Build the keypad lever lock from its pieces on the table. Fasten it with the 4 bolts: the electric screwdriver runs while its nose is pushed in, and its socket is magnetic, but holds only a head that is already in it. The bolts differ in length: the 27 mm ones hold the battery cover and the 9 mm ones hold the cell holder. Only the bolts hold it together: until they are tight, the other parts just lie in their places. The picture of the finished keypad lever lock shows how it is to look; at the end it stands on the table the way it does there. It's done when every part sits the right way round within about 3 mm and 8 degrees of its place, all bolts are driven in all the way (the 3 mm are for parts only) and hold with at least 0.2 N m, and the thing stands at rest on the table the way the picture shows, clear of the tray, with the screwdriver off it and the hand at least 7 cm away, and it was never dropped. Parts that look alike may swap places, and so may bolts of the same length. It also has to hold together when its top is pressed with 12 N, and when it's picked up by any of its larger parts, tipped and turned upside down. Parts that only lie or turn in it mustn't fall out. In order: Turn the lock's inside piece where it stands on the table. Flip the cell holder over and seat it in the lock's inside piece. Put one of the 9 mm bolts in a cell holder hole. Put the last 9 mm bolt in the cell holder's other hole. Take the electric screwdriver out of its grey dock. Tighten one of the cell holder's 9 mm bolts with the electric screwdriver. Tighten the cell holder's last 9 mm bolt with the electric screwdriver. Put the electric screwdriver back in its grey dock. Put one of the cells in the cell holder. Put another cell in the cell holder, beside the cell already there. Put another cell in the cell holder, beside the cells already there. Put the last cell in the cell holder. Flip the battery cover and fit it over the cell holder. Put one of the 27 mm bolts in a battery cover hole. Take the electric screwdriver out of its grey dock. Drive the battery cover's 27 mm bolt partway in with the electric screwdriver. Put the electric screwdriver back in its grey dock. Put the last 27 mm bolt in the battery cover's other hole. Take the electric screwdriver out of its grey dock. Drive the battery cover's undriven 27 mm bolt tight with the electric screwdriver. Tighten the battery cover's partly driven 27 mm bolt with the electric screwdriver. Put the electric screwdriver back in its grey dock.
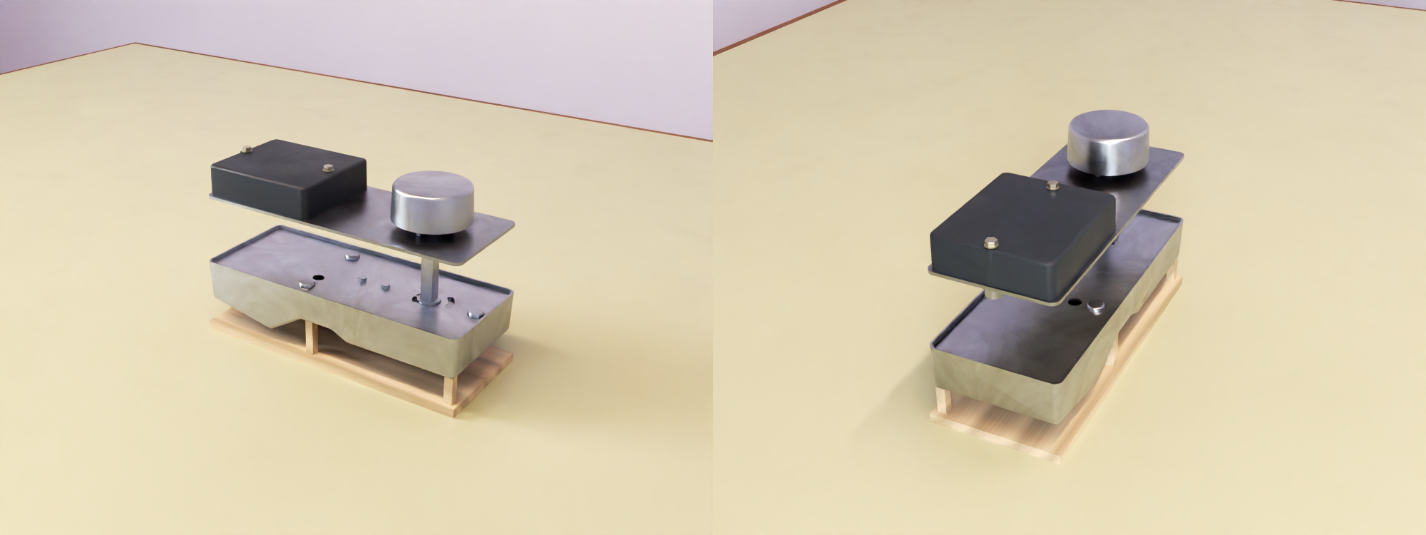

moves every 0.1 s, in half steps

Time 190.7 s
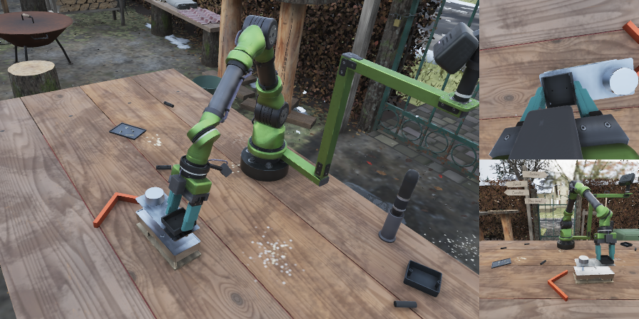C534 R475660416477595480434500576057e518564487

R500502500
R500502500
hold
R500502500
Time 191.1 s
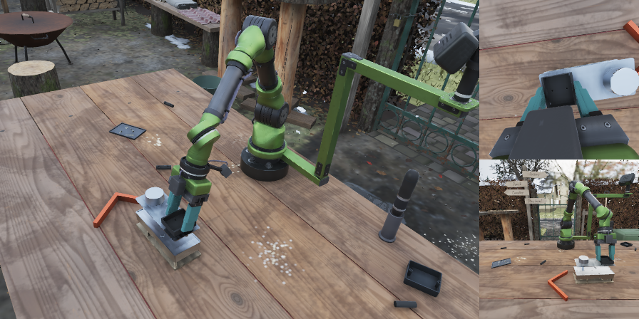C534 R475660416477595480434500576057e518565487

hold
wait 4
R500502500
hold
R500504500
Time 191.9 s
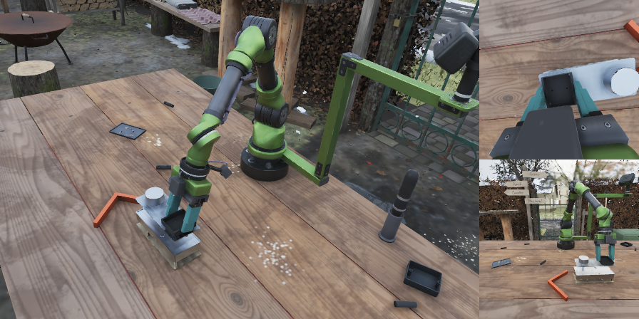C534 R475661416477595480434500576057e518565486

hold
R500502500
R500502500
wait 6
R500502500500500500514
R500500500500500500512
R500498500
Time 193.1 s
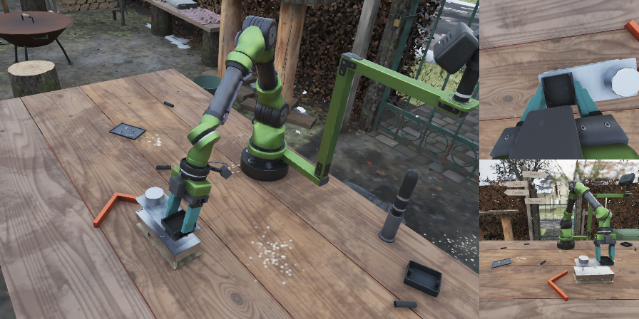C534 R475661416477595479434501576057e518565486

hold
R500498500
hold
hold
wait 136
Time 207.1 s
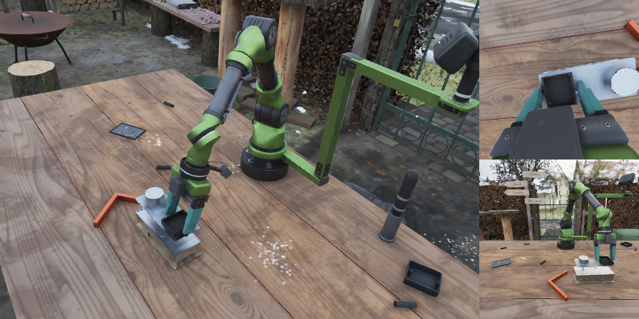C534 R475661416477595479434500576069e518565486

R500496500
R500480500
R495464504499498502500
R478456518495496505500
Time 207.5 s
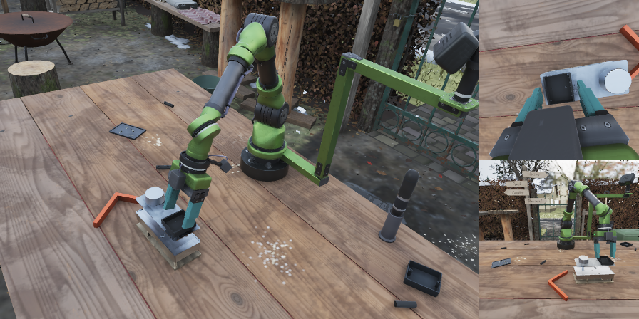C534 R475656416476595478434500575069e519564488

R458456536494496508503
R440464554492496508500
R433476564492496508491
R430484571492496508500
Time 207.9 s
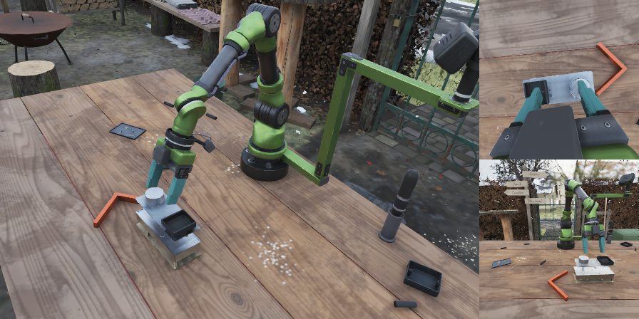C534 R463649427472592473432501573072e520560498

R431488573494496508482
R434490576494496508500
R436494578493496506485
R437496580495496505500
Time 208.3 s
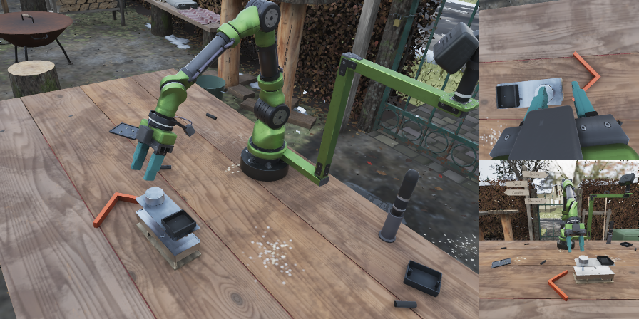C534 R449647443468589466429501571049e520558506

R440498583496496507495
R442500584496496507500
R442502584495496505495
R444504584495496505500
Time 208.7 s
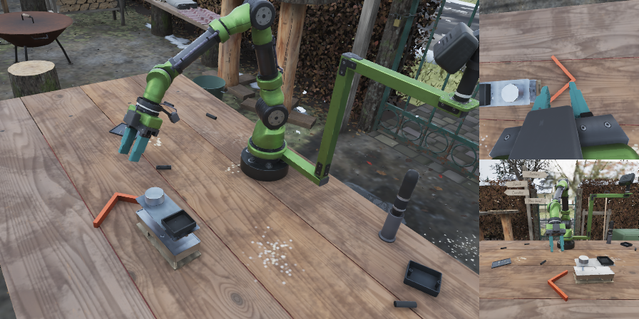C534 R435647461465586462427501569039e517559511

R448506585495496505495
R451508586495496505500
R453508587495496505495
R454510589495496505500
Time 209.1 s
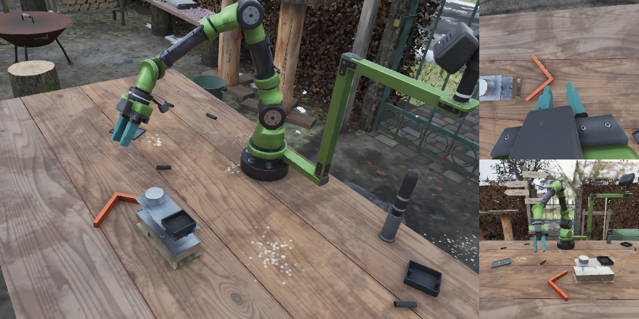C534 R423648483462582457425501566029e511560516

R456510591493496506495
R458510590493496506500
R461512592495498505495
R463516593495498505500
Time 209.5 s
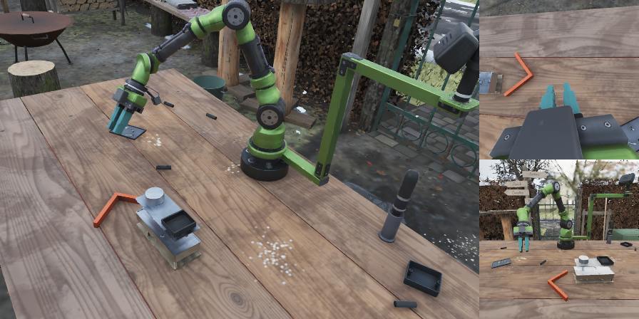C534 R414651503460578452424501565019e503563524

R465518592495496505495e460524528
R468520594495496505500e455528518
R471520593495496505500e454532521
R474524594493498506500e452536523
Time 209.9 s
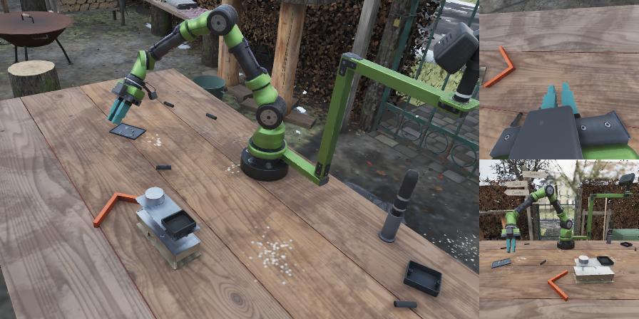C534 R407655523459574448422500562014e494569529

R476528594493498506500e448544522
R477532591493496506500e448550529
R479534589493496506500e449556533
R484542587493498506500e449564533
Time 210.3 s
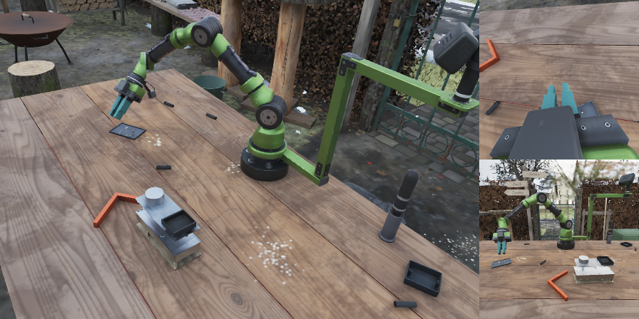C534 R402662543457570443420500560014e482580536

R487550580493496506500e451572532
R489556567493496506500e455576531
R493558552493498506500e463570525
R497548528495498505500e475552513
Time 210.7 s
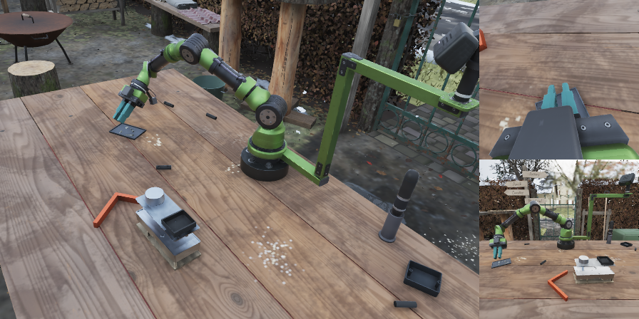C534 R401673556456565438419500558014e472596542

R499534511
R498516501498500501500
R500504500
hold
hold
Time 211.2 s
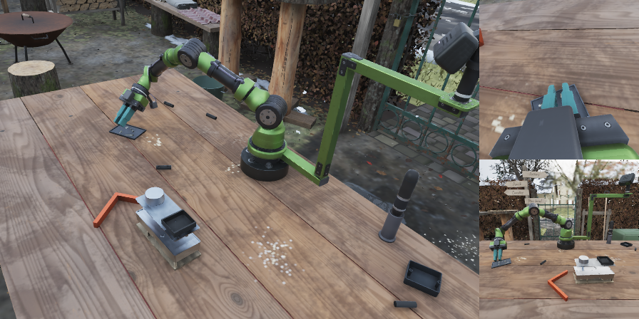C534 R400678557456564437418500558014e471601544

hold
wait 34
R500502500
R500512500
R500522500
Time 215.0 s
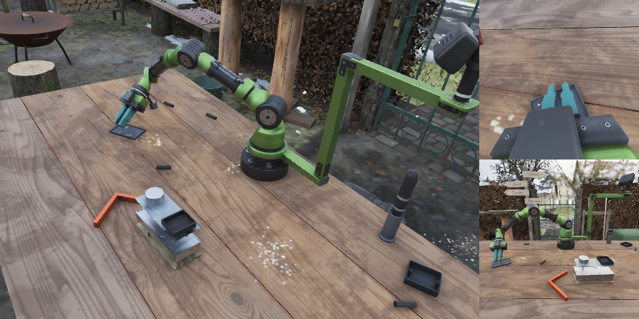C534 R400679557456564437418500558014e470601544

R502526501
R502526501
R502522501
R500514500
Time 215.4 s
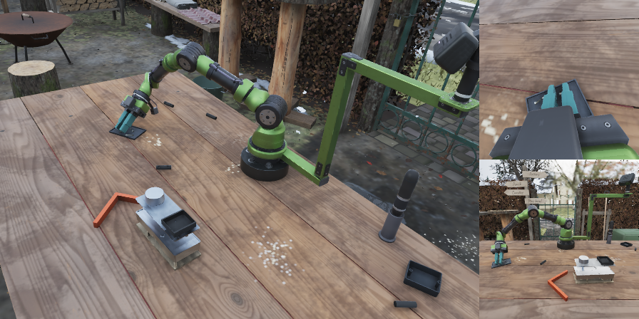C534 R401684557456564437418500558014e469604545

hold
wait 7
R502504499502500499486
hold
hold
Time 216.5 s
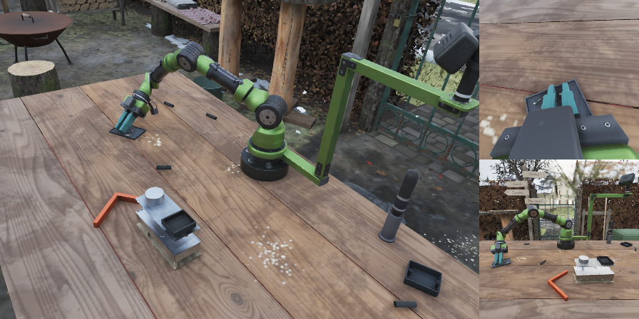C534 R401684557455564437418500558014e469604545

hold
hold
hold
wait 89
R500494500
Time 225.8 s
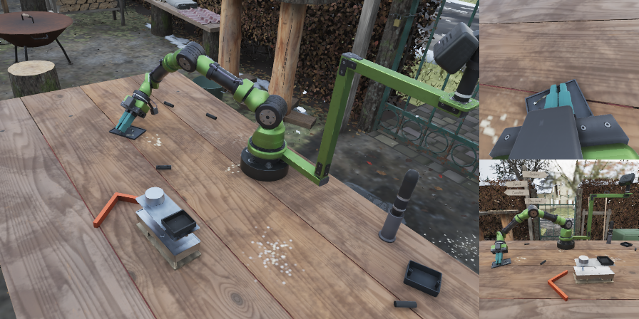C534 R401684557455564437418500558006e469604545

R502478499501498498500
R506454490503492497500
R515436477509484494500e510456468
R524432460514480492500
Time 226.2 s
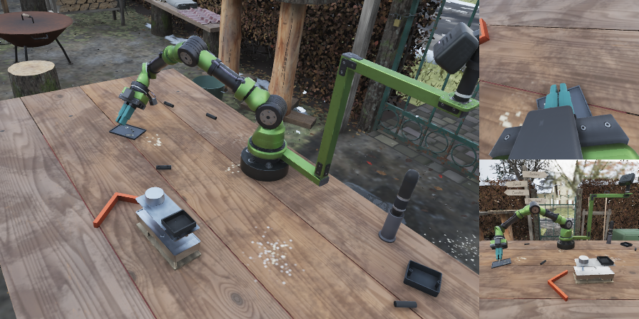C534 R403674554463569438414500551006e471598541

R532438442518476491500
R539446429518476491500
R543456422516476491500
R544464418514478492500
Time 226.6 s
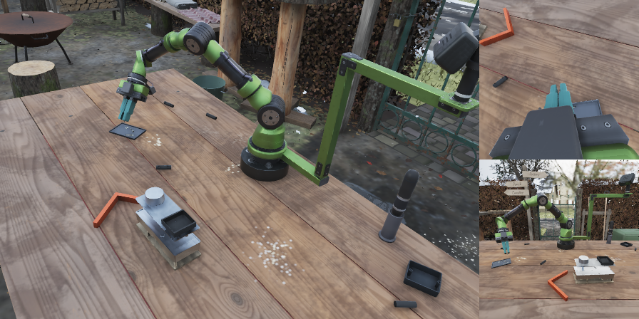C534 R412663538477578442407499536006e477584529

R545468415516478491500e538450436
R547470415517478493500
R548474416515480496500
R546478417515480496500
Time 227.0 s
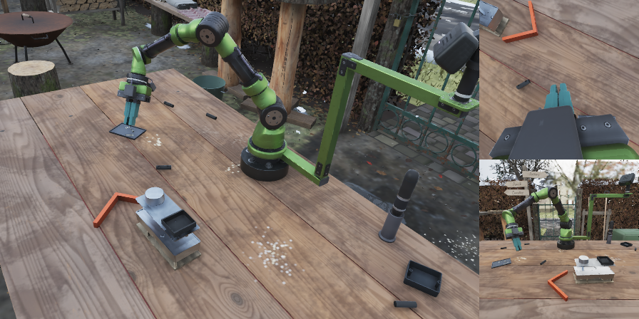C534 R421657522487585449403499523006e487573516

R545480415515480496500
R545482415515480496500e552470457
R545484415516480498500
R545486415516480498500
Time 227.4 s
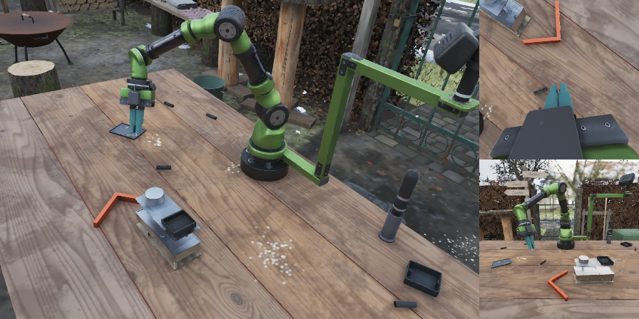C534 R432653501497591460400499506006e499566507

R545488415514482498500
R545488415514482498500
R545490413515480500500
R545492413515480502500
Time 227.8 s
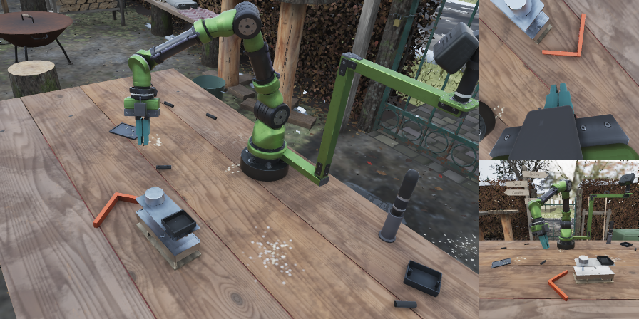C534 R441651485502595469400500494006e510562503

R545492413515482502500
R545494413515482500500
R543496414515480502500
R543496414515480502500e521502469
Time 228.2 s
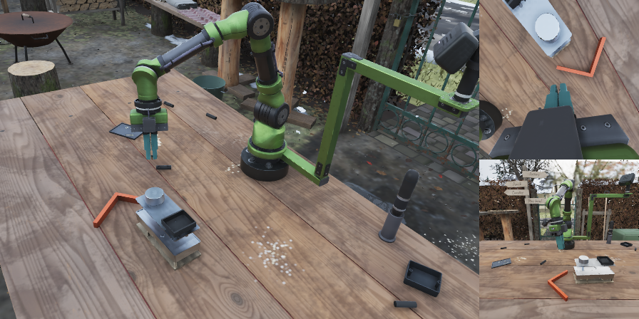C534 R452649464504598482403500477006e516561499

R543498416516480504500
R543500416516480504500
R543500414514480505500
R543502414514480506500
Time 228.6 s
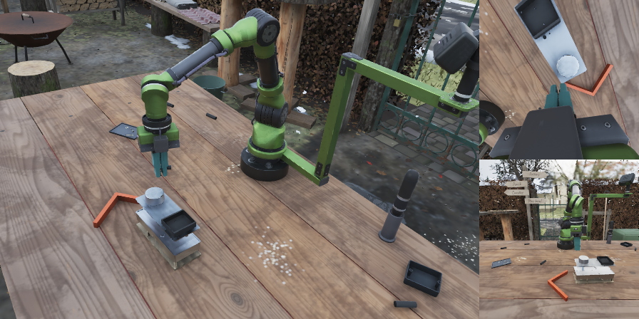C534 R461649445502600495407500463006e519563491

R541506414517480508500
R541510414517478508500
R541514416517476508500
R537520423517474510500e516534438
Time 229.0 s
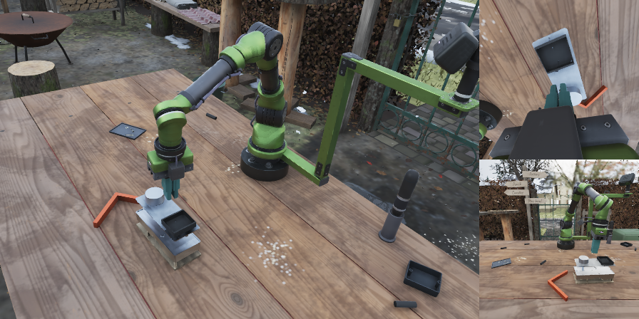C534 R470652426496600508415501447006e520568479

R533526431516474512500
R521528449513478511500
R511528472511484509500
R503520489506490507500
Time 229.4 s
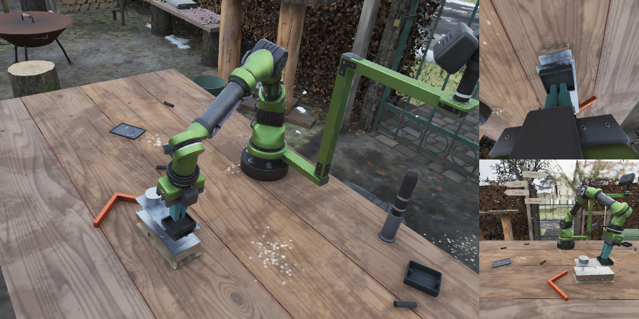C534 R474658417486598516424500435006e523574469

R501508496
R500502500500498500500
hold
hold
hold
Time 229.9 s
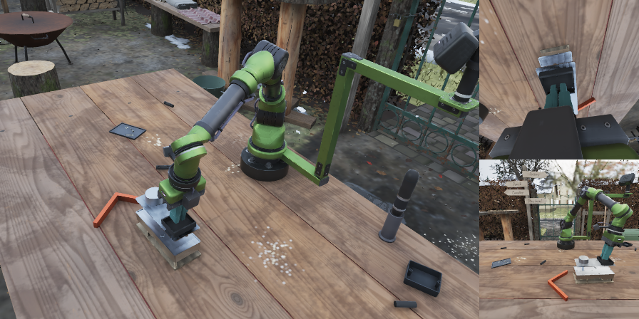C534 R474658417485598516425500434006e524575468

hold
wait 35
R500506500
R498514501
hold
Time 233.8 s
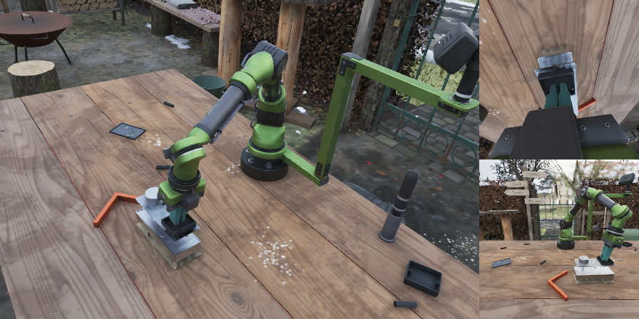C534 R474660417485598517425500434006e523575467

hold
hold
R500502500
R500504500
hold
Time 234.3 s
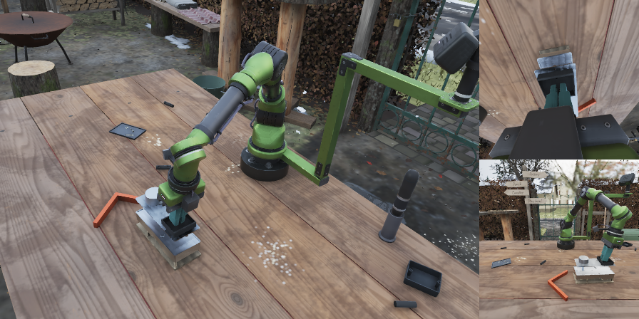C534 R474660417485598516425500434006e523575467

R500504500
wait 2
R500502500
R500504500
hold
R500504500
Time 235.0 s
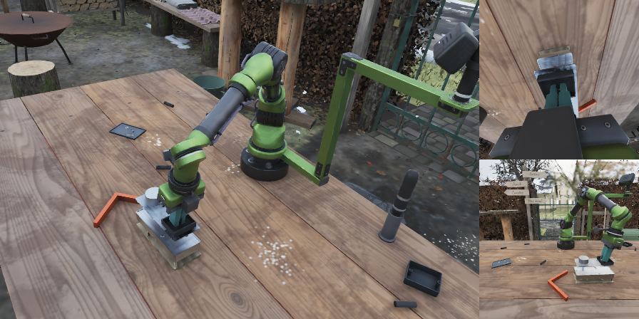C534 R474661417485598516425500434006e523576467

hold
hold
hold
hold
Re469494517
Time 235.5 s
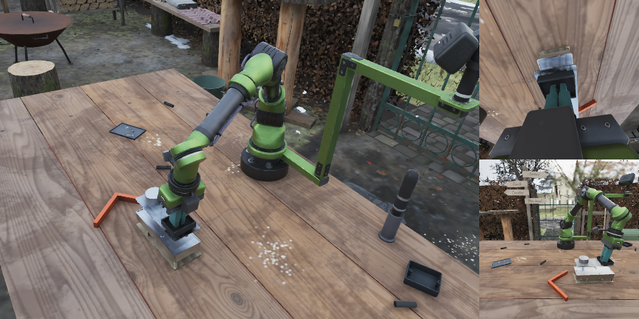C534 R474662417485598517425500434006e523576467

hold
R500500500
R500502500
R500504500
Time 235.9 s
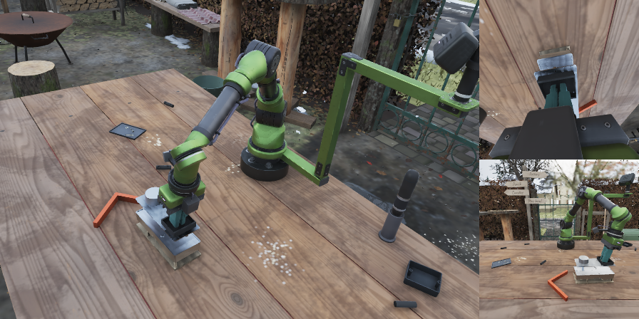C534 R474662417486598516425500434006e519575469

hold
R500504500
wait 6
Re488500503
R500504500500500500514
R500504500500500500505
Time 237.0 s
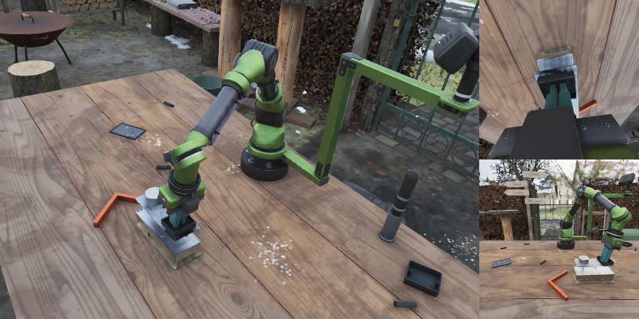C534 R474662417485598516425500434006e518575470

hold
hold
hold
hold
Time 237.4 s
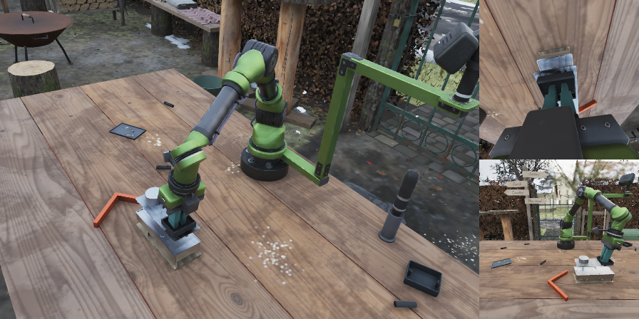C534 R474662417485598516425500434011e518575470

hold
hold
hold
hold
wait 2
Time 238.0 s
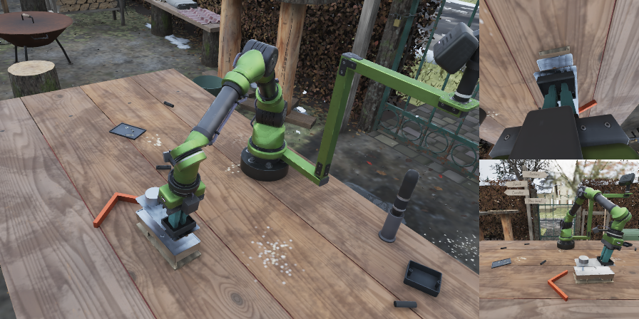C534 R474662417485598516425500434011e518575470

hold
hold
hold
hold
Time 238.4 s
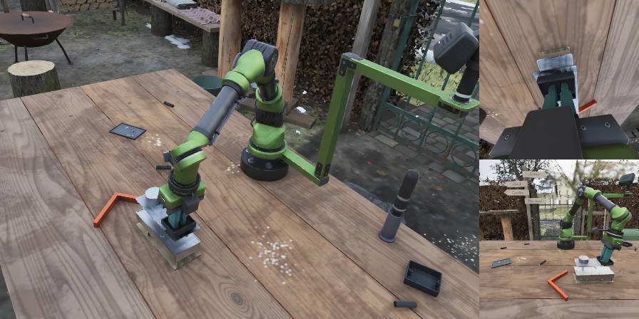C534 R474662417485598516425500434011e518575470

hold
hold
hold
hold
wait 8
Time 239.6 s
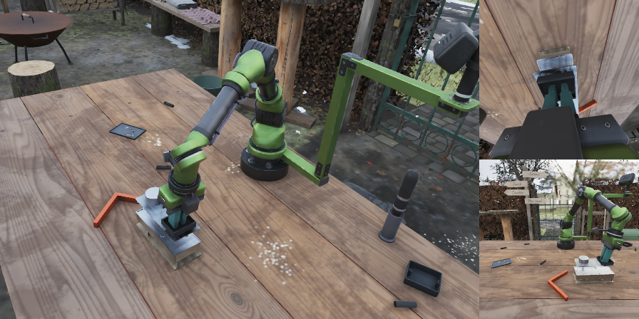C534 R474662417485598516425500434011e518575470

hold
hold
hold
hold
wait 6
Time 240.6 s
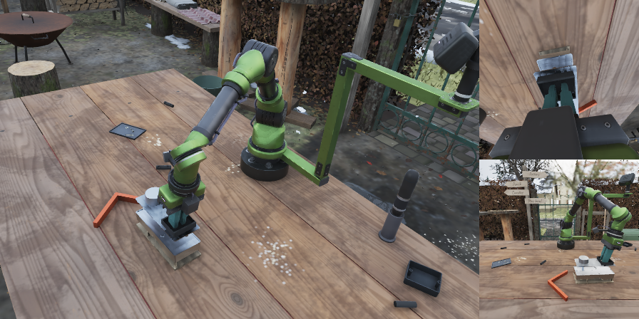C534 R474662417485598516425500434011e518575470

hold
hold
hold
hold
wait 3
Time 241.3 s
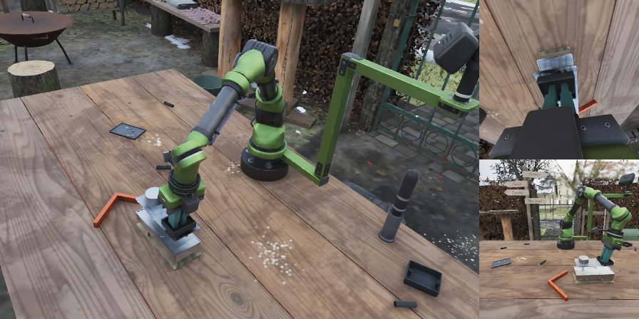C534 R474662417485598516425500434011e518575470

hold
hold
hold
hold
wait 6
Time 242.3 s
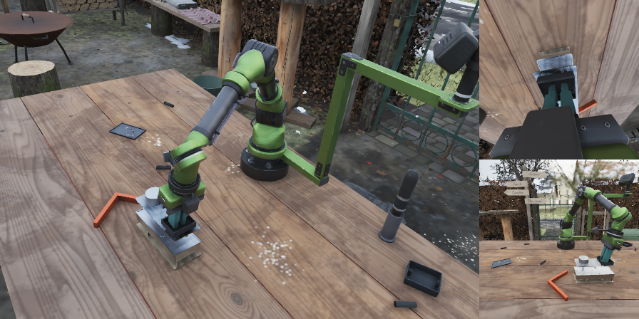C534 R474662417485598516425500434011e518575470

hold
hold
hold
hold
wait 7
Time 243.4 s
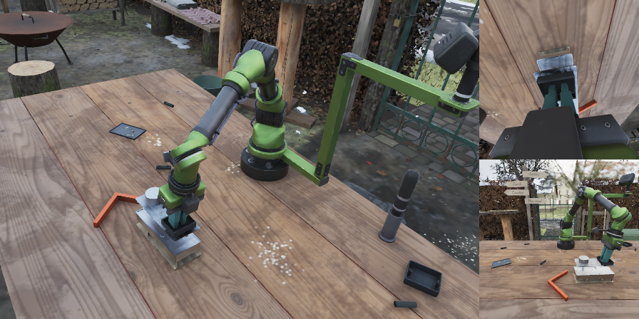C534 R474662417485598516425500434011e518575470

hold
hold
hold
hold
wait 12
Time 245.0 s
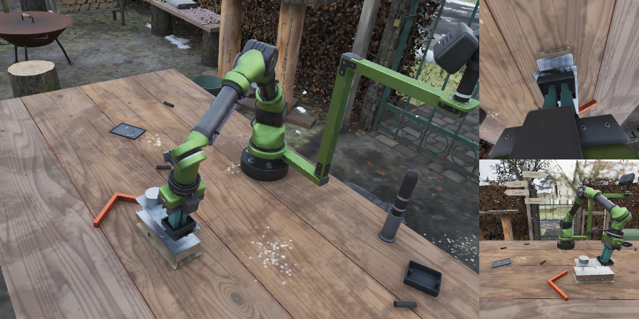C534 R474662417485598516425500434011e518575470

hold
hold
hold
hold
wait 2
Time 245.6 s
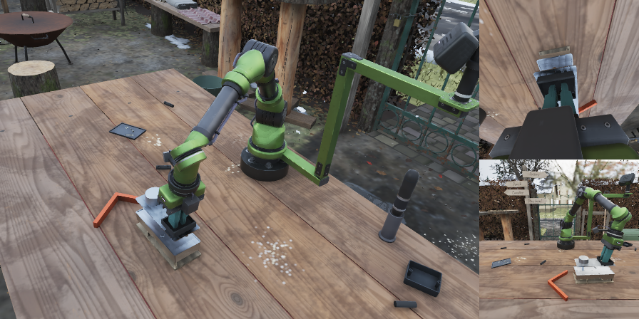C534 R474662417485598516425500434011e518575470

hold
hold
hold
hold
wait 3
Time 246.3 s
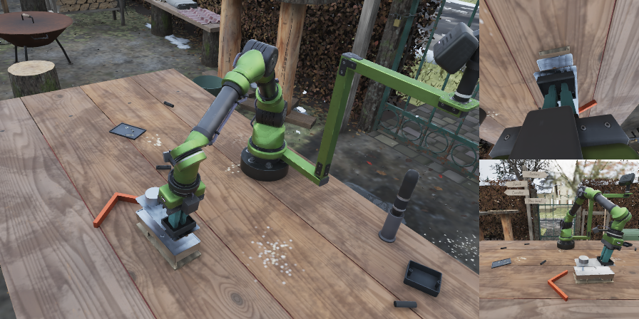C534 R474662417485598516425500434011e518575470

hold
hold
hold
hold
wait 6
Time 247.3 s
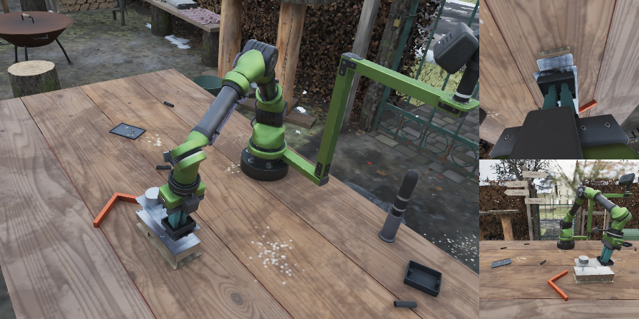C534 R474662417485598516425500434011e518575470

hold
hold
hold
hold
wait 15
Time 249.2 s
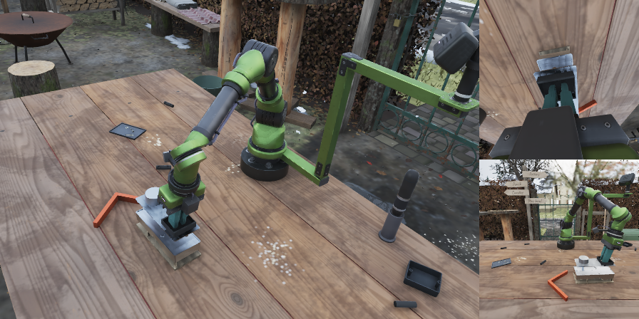C534 R474662417485598516425500434011e518575470

hold
hold
hold
hold
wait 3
